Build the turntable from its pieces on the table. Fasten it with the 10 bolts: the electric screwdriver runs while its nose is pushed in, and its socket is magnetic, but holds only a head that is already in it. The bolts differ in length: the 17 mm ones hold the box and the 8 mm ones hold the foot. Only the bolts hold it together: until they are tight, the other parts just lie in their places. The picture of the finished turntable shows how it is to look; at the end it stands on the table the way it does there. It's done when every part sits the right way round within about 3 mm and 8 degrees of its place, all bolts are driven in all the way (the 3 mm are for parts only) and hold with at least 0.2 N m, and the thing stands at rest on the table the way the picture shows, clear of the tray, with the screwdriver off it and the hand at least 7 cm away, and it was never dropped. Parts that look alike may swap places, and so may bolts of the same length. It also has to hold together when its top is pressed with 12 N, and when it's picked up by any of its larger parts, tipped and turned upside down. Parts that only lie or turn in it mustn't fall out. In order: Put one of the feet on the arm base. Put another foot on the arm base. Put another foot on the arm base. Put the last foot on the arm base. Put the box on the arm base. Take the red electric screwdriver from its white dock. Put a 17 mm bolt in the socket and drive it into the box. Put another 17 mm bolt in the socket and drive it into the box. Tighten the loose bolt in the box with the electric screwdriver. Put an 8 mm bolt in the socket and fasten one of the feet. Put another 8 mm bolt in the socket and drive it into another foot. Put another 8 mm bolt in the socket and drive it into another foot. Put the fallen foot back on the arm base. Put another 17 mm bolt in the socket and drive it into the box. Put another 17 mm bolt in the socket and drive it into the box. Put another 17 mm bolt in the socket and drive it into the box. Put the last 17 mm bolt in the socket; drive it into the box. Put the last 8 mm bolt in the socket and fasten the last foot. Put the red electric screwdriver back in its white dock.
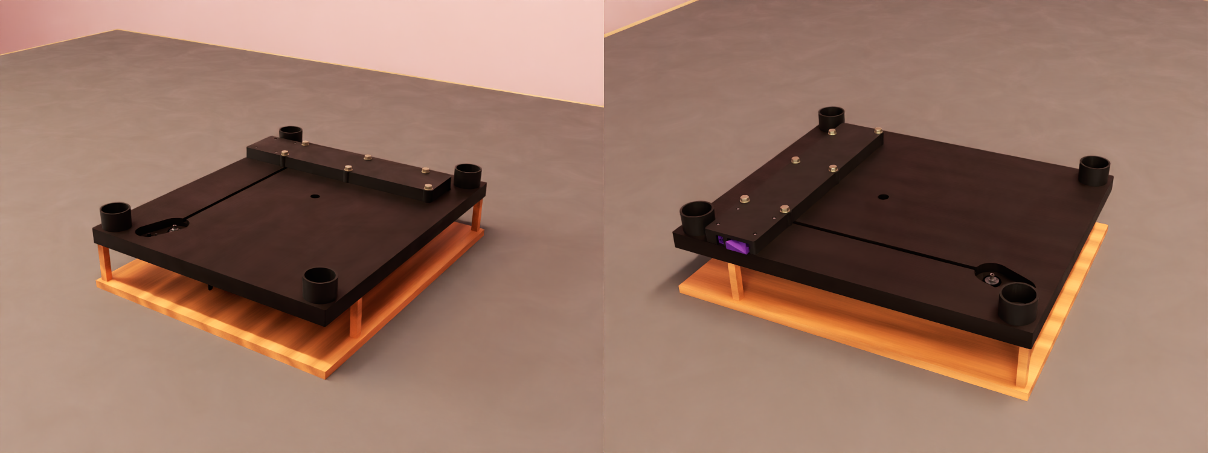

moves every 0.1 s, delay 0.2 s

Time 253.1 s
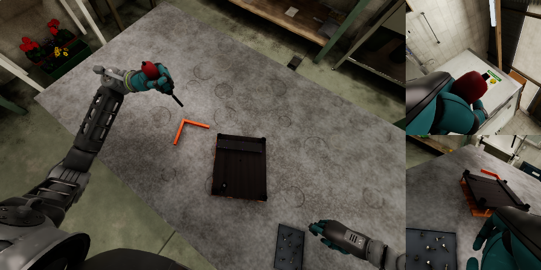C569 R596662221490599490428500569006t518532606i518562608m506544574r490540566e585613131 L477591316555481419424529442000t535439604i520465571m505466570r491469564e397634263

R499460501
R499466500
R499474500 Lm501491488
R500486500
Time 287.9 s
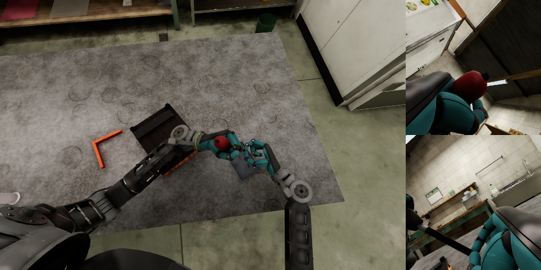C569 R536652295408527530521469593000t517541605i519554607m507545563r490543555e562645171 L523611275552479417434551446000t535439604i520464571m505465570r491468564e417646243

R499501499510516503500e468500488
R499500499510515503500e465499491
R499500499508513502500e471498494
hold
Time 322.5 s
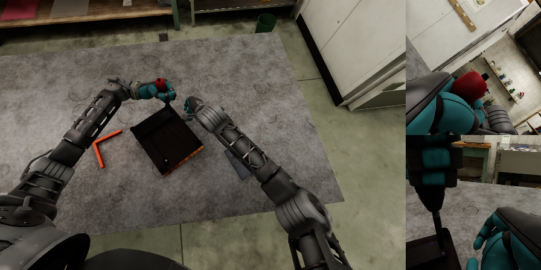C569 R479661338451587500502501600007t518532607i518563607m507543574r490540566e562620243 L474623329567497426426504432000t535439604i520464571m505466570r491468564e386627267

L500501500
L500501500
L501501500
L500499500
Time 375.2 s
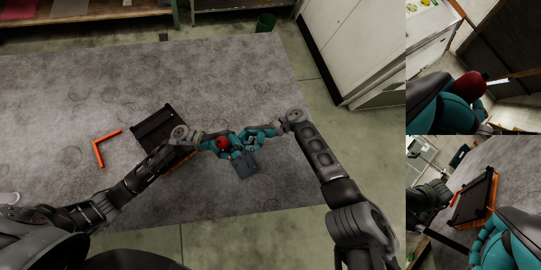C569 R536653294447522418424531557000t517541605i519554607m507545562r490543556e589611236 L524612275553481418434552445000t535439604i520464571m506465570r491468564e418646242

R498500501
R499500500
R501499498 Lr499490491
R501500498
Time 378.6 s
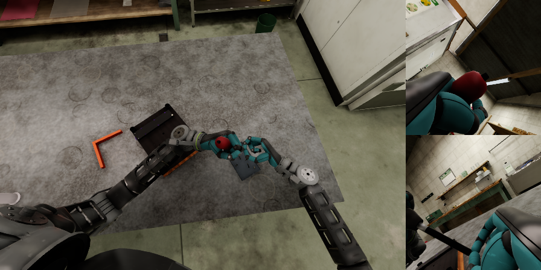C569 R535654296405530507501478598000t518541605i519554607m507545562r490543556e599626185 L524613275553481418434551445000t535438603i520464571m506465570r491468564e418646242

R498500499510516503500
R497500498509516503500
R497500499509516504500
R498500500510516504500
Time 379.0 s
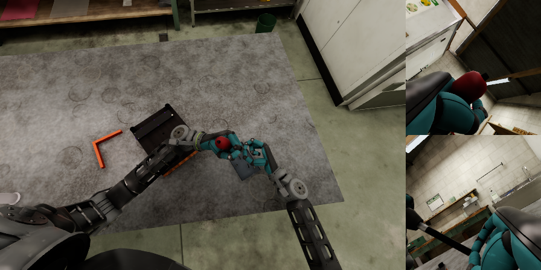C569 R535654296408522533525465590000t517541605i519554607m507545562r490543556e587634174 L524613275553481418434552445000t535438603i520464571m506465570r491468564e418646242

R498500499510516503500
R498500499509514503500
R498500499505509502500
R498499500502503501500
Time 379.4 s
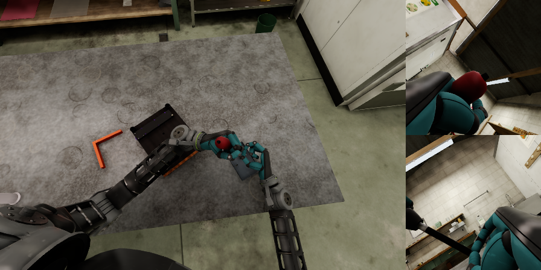C569 R535653297418512556546455577000t517541605i519554607m507545562r490543556e565642165 L524613275553481418434552445000t535438603i520464571m506465570r491468564e418646242

Lr498490491
Lm499491488
hold
Lr499490491
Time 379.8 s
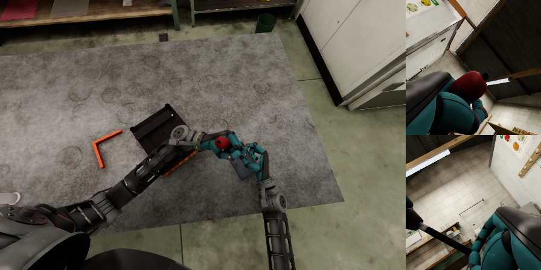C569 R536653297421510561551454573000t517541605i519554607m507545562r490543556e556644164 L524613275553481418434551445000t535438603i520464571m506465570r491469564e418646242

Lm500491488
hold
hold
hold
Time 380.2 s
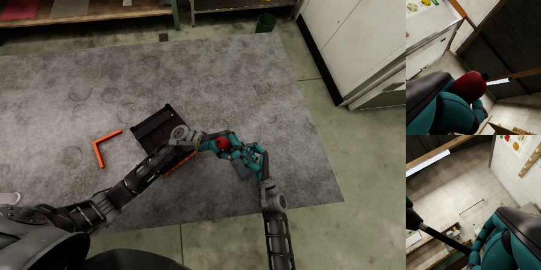C569 R535653297421510561551454573000t517541605i519554607m507545562r490543556e556644164 L524613275553481418434551445000t535438603i520464571m505465570r490469564e418646242

R498499501499497500500
R498498501495491498500
R499498502492486497500 Lr500490491
R501498502491484497500 Lm501491488
R500499501491483497500i501495497
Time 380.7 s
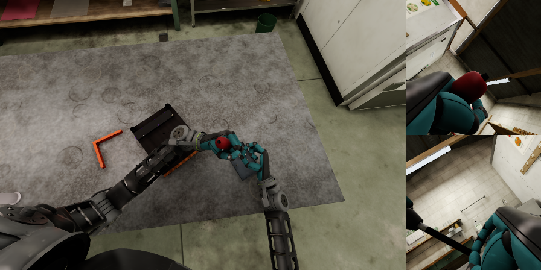C569 R535653297418512556546456577000t517541605i519554607m507545562r490543556e562643165 L524613275554481418434551445000t535438603i520464571m505465570r491469563e418646242

R499499501491483497500
R500499501491484497500
R501499501491484496500 Li501489486
R500499501491484496500 Lm500491488
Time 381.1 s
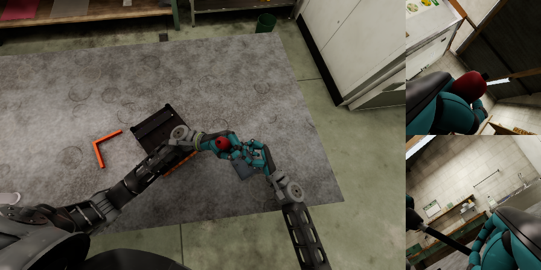C569 R535654296408522533524465591000t517541606i519554607m507545562r490543556e584636172 L524613275554481418434551445000t535438603i520464571m506465570r491469563e418646242

R500499502490484497500
R500499502490484497500
R500499502491484496500
R500499501491484496500t502505497
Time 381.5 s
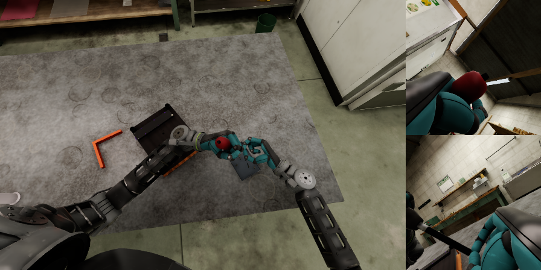C569 R535654296404529507500478598000t517541606i519554607m507545562r490543556e597628183 L524613275554481418434551445000t535438603i519464571m506465570r491469563e418646242

R500499501491484497500 Lr499490492
R500499502491484497500
R499499502491484496500
R499499501491484496500
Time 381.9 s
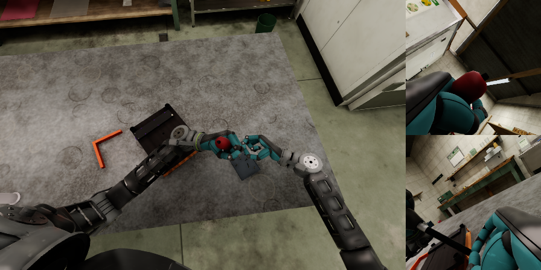C569 R535654295408532480476492597000t518541606i519554607m507545562r490543556e601623195 L524613275553481418434551445000t535438603i519464571m506465570r491468564e418646242

R499500501491484497500 Li502490486
R499500501491484497500e495490534
R499500501491484496500
R499500501491484496500i501495498
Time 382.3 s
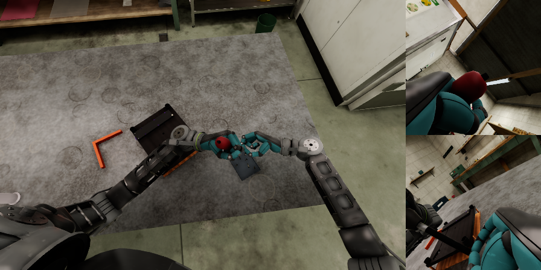C569 R536654294417532454454507588000t518541606i519554607m507545562r490543556e600620209 L524613275553481418434551445000t535438603i520464571m506465570r491468564e418646242

R498500501491484497500
R498500502491484497500 Lm499491488
R498500502491484496500 Lr498490491
R499499501492486497500
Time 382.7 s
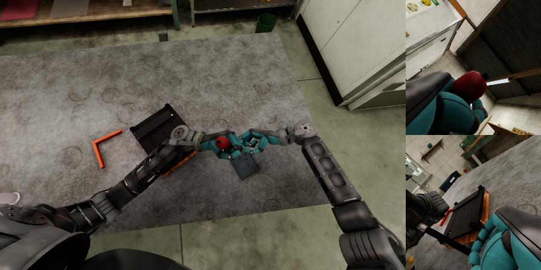C569 R536654294432528432435521573000t518541606i519553607m507545562r490543556e596616223 L524613275553480418434551445000t535438603i520464571m506465570r491468564e418646242

R499499500 Lm500491488
Lr499490491
hold
hold
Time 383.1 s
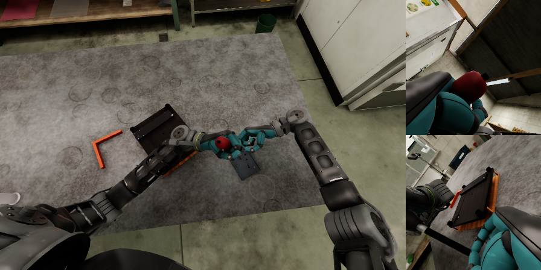C569 R536653294446522419424530558000t518541606i519553607m507545562r490543556e589613234 L524613275553481418434551445000t535438603i520464571m505465570r490468564e418646242

hold
L500500501i502490485
hold
Lr500490491
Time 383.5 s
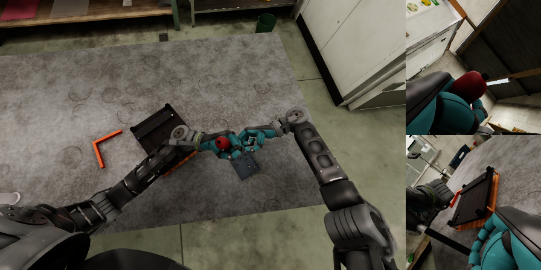C569 R536653294447522418424531558000t518541606i519553607m507545562r490543556e589612235 L524613275553481418434551445000t535438603i520464571m505465570r490468564e418646242

hold
Lm501491488
R500501500
R501502500
R502503500
R502503501
Lm500491488
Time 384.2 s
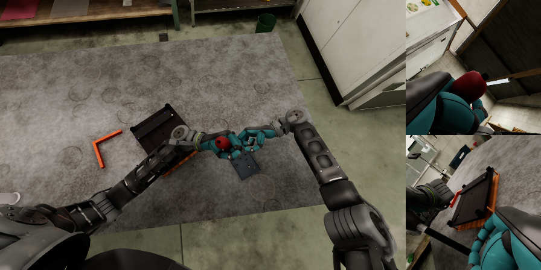C569 R536654294447522418424530558000t518541606i519553607m507545562r490543556e589613235 L524613275553480418434551445000t535438603i520464571m506465570r491468564e418646242

Lr499490491
hold
hold
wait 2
Li501490486
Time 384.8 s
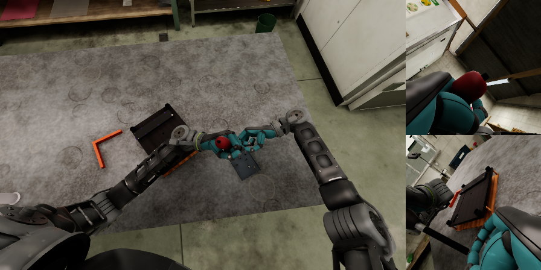C569 R537654294446522418424530558000t519541606i519553607m507545562r490543556e588613235 L524613275553480417434551445000t535438603i520464571m506465570r491468564e419646242

hold
hold
Rt500505497 Lm500491488
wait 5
Rt499506497
hold
hold
hold
hold
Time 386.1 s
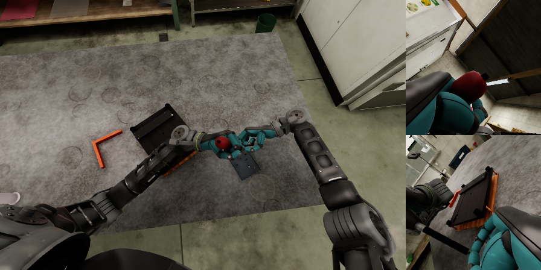C569 R537654294446522418424530558000t518541606i519553607m507545562r490543556e588613235 L524613275553480417434551445000t535438603i519464571m505465570r491468564e418646242

hold
hold
hold
hold
Li502490485
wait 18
R500501500t500503498i500497498
Rt500501500i500499500
Rt500498500i500502500
Rt500496500i500504500
R500500500t500491500i499508500m500500502r500499502
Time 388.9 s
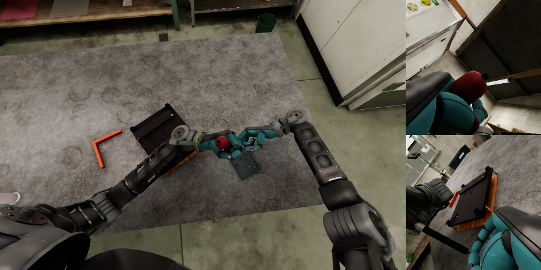C569 R537655294446522418424530558000t518541606i519554608m507545562r490543556e588613235 L524613275553480418434551445000t535438603i520464571m505465570r491468564e418646242

Ri499507500m500499506r500499505
Rm500498507r500499505
Rm499499507r500499506
Rm499500506r500499505
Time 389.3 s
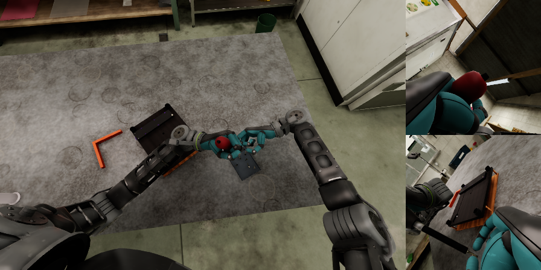C569 R537655294446522418424530558005t518532606i518561607m507544567r490542559e588613235 L524613275553480418434552445000t535438603i520464571m505465570r491468564e418646242

Rr500499504
R501500501 L500498500r498490492
R502499503r500500501 L498496499
R503498506r500500501 L497493499
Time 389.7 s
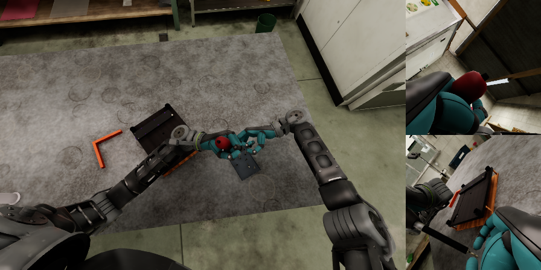C569 R537655294446522418424530558006t518532606i518563607m506543573r490540565e588613235 L524613275553480417434552445000t535438603i520464571m505465570r491468564e418646242

R506497510 L495490499r499490491e493499502
R508493510 L495485499
R505482506 L497478500
R502473502 L500473500
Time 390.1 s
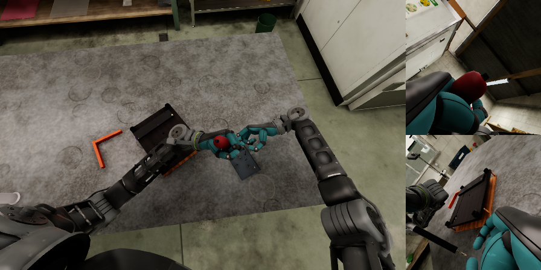C569 R539654297446522418424530558007t518532606i518563607m506543574r490540566e587611237 L522609275553481417434551445000t535438603i520464571m505465570r490468564e417646242

R501470501e514490496 L501471499r500490491
R500475501 L501476498
R500486501 L500487499
hold
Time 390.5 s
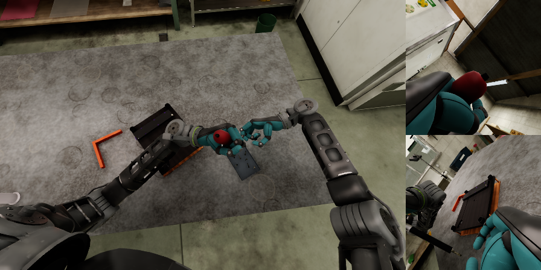C569 R540643298447522418424530558007t518532606i518563607m506543574r490540566e590608237 L522598275553481417434552446000t535438603i520464571m505465570r491468564e416646245

hold
L500499500
hold
hold
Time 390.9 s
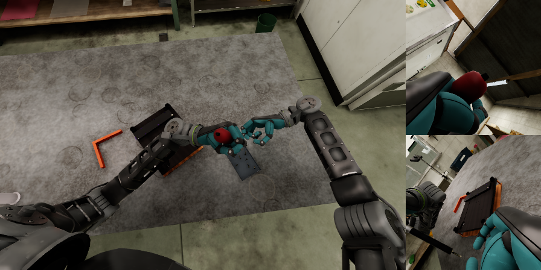C569 R540641298446522418424530558007t518532606i518563607m506543574r490540566e591607237 L522597274553481417434551445000t535438603i520464571m505465570r491468564e416646246

hold
L501500500 B500499501
B500499510
L501499500 B500500527
B500500545
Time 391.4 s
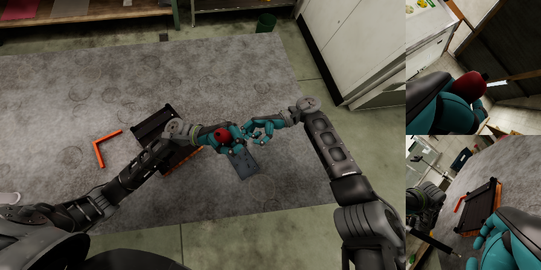C569 R540641298447522418424530558007t518532606i518563607m506543574r490540566e591607237 L522597274553480418434552445000t535438603i520464571m505465570r491468564e416646246

B499500557
Li501489486 B499500561
B499499559
B499499550
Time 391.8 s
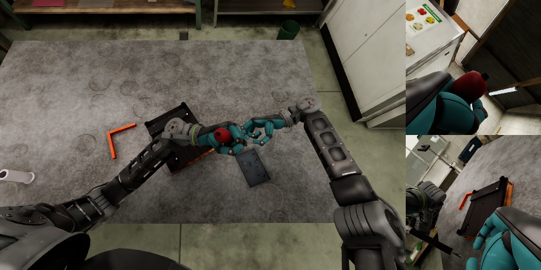C569 R537643298448522417423530556007t518532606i518563607m506543574r490540566e591609235 L520599274555481419435552444000t535438603i520464571m505465570r491468564e416648244

Lr499490491 B499500535
B500500516
Li502490486
hold
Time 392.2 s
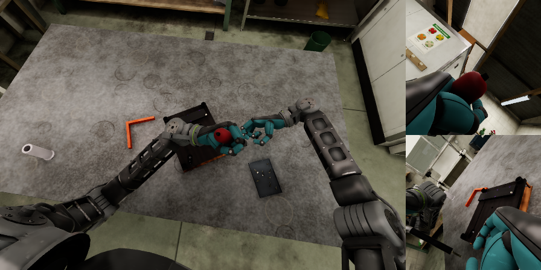C568 R541637301447522418424530557007t518532606i518563607m506543574r490540566e593604239 L523593277554481418434551445000t535438603i519464571m505465570r491468564e418642248

hold
hold
hold
hold
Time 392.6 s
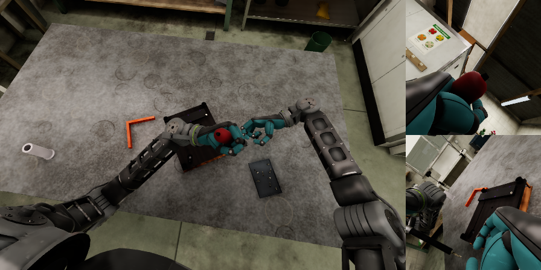C568 R542637301447522418424530558007t518532606i518563607m506543574r490540566e593604239 L524593277553480418434552445000t535438603i520464571m505465570r491468564e418642248

hold
hold
hold
hold
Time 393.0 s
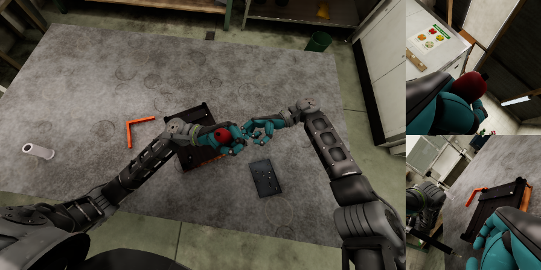C568 R542637301447522418424530558007t518532606i518563607m506543574r490540566e593604239 L524593277553480418434552445000t535438603i520464571m505465570r491468564e418642248

hold
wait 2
R499501502501501500500 L499500502
R493504508505506498500 L493502509500500503500
R485508515510510496500 L485506517499499505500
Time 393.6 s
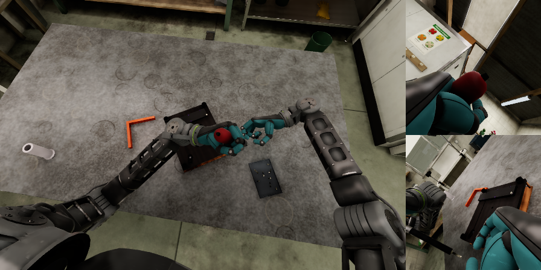C568 R542637301447522418424530558007t518532606i518563607m506543574r490540566e593604239 L524593277553480418434552445000t535438603i520464571m505465570r491468564e418642248

R475512522512512495500 L476510525498498508500
R468513526512513494500 L472512530497498510500
R464513528511513493500 L469511533497499510500
R463511527511512493500e493503504 L469510534497499510500
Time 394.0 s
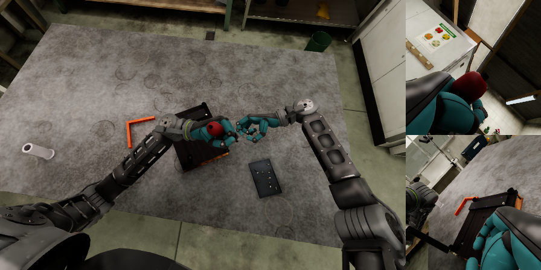C568 R535641307439534429433526570007t518532606i518563607m506543574r490540566e594606237 L518596283556482419432546443000t535438603i520464571m505465570r491468564e412641250

R463510526511512493500 L470510534497499510500
R463510525510513492500 L469510533497499510500
R461510524510513491500 L469510532497498510500
R460509522510513491500 L468510532497498510500e476483513
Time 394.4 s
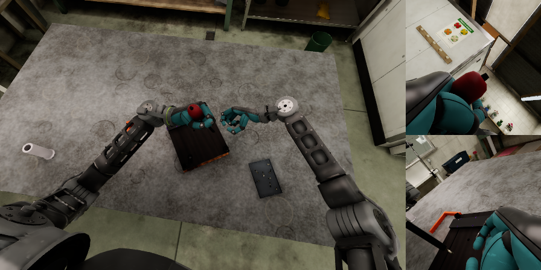C568 R520647319432551447449519584007t518532606i518563607m506543574r490540566e590607239 L505601298560486421427532440000t535438603i520464571m505465570r491468564e401636255

R459506521509513490500 L468510531497499510500
R458504520508513490500e488490517 L468509532497499511500
R458504518508512490500 L470509532497498510500
R461507515507512489500 L473511530498498509500
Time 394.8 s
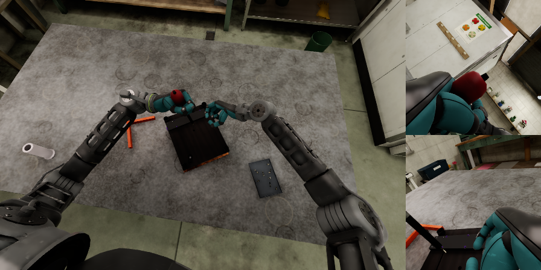C568 R503651329432566468468513594007t518532606i518563607m506543574r490540566e585607243 L491606312563491423425517436000t535438603i520464571m505465570r491468564e392629261

R470511507506513488500 L481516522498499507500
R480513499506513488500 L489519513499500505500
R490510493506512488500 L497518505
R496505493505511490500 L500514500
